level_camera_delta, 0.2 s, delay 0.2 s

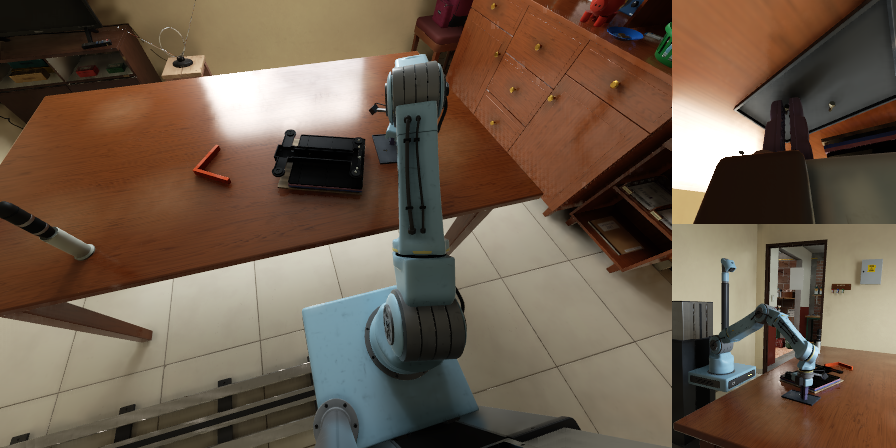R 205 594 737, 0 100 0, -35 0 -94, 6. Base. Camera 613, 0 84 54, 100 0 0

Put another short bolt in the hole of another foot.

R499503500500501500498 B500500500
